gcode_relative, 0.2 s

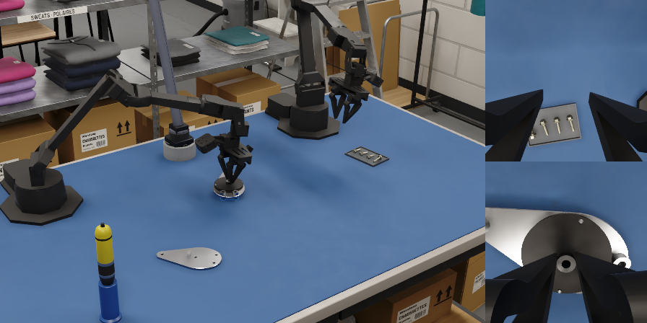R 276 -1 38, -4 -10 -99, 100 -8 -3, 15. L 306 382 144, -1 -18 -98, -99 11 -1, 40. Camera 1790 -1032 1016, -73 52 -45, 58 82 1

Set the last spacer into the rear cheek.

T1 G91 G1 X-0.1 Y0.0 Z-1.5 A0.0 B0.0 C0.0 S11.0
